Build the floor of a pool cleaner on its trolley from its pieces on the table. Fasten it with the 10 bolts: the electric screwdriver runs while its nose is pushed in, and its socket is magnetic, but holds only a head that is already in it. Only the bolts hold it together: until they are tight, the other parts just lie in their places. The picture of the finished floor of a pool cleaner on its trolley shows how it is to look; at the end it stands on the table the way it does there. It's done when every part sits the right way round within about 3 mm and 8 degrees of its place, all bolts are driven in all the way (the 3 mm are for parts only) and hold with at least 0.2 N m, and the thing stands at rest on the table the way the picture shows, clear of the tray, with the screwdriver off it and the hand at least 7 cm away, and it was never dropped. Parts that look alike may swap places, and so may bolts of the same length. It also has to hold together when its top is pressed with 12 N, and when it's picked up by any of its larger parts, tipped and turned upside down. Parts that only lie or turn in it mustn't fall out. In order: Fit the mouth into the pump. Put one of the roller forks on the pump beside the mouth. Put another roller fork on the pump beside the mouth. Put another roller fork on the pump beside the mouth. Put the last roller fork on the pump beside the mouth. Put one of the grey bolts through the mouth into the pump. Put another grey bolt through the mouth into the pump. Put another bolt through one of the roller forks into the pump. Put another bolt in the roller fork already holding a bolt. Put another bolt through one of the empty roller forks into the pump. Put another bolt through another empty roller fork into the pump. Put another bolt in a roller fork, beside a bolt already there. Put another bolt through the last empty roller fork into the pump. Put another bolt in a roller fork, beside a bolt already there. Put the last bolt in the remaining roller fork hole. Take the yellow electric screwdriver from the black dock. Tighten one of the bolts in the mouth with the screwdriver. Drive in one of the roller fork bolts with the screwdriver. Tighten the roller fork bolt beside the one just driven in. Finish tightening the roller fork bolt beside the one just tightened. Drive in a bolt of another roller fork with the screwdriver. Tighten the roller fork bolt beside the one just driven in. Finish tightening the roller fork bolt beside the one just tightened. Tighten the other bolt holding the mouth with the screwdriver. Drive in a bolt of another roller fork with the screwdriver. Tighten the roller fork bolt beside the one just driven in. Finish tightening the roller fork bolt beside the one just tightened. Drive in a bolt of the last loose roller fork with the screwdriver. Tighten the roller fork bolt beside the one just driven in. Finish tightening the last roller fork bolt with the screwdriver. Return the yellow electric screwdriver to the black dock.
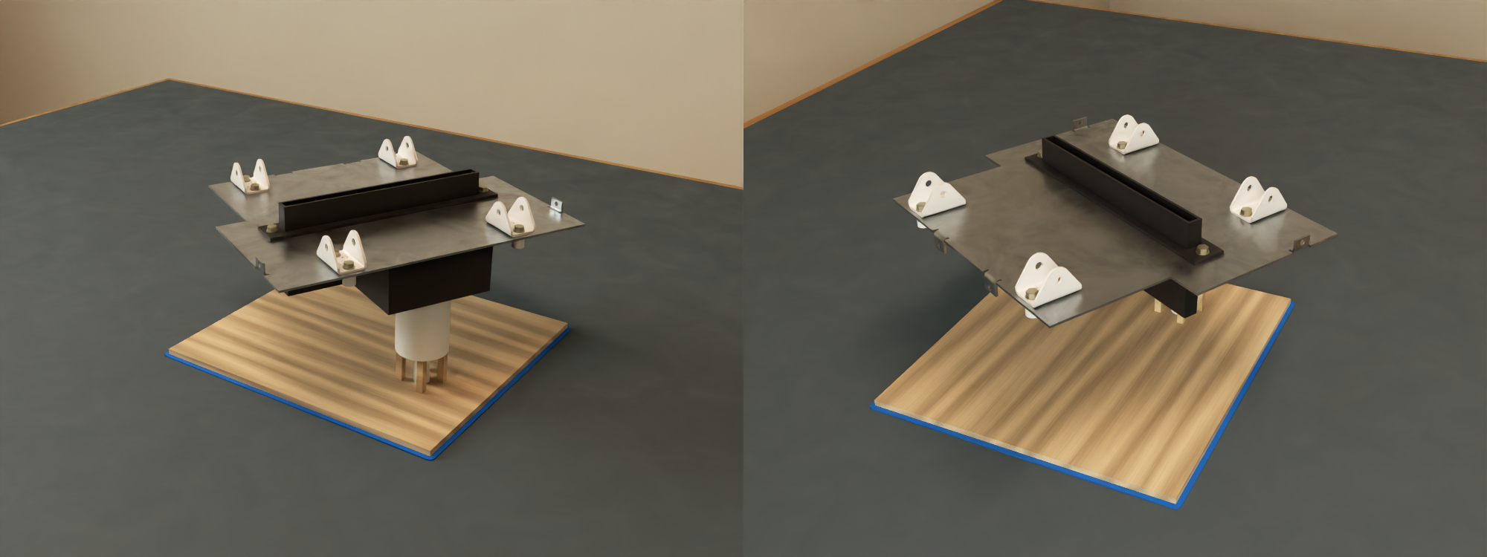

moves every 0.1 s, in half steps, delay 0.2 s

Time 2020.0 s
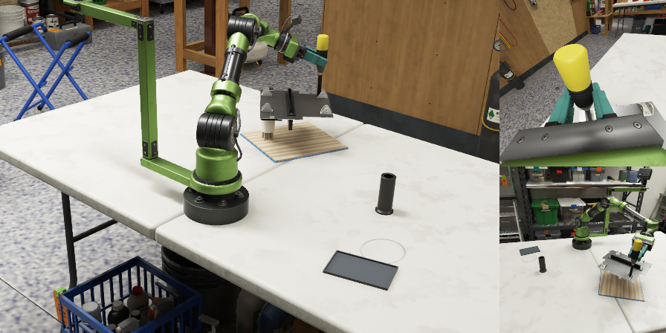C526 R570654770592539499499500400034e504613696

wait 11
R500508500
R500492500
R502470501e507494493
R504444501
R506420499
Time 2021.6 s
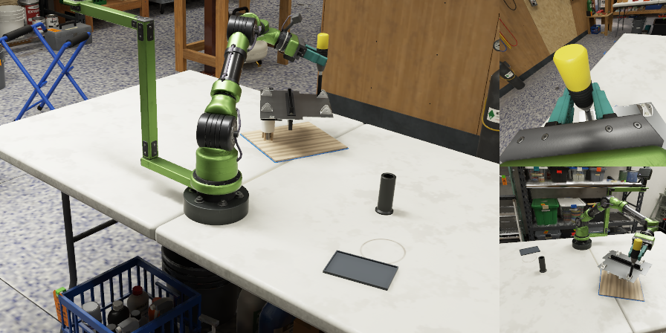C526 R571652770592540499499499400034e505612696

R510422500
R513436499
R517470497
R518506498
R517538500
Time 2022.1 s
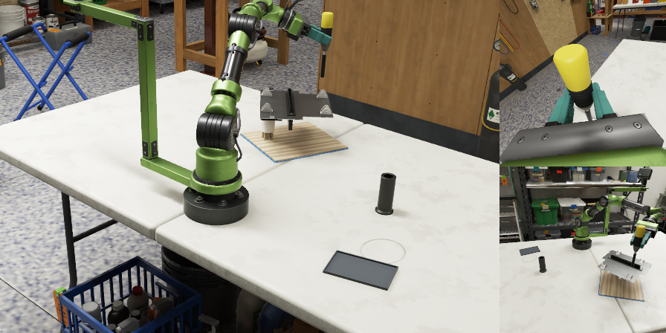C526 R574636770591541499499500400034e505611694

R513552499
R507542500
R503522500
R500508500
R500502500
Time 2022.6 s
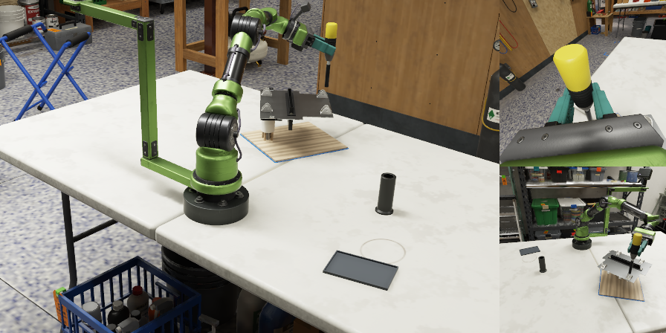C526 R576645770592540499499500400034e507612695

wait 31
R500502500
R502514501
R503524500
R503522500
R501516498
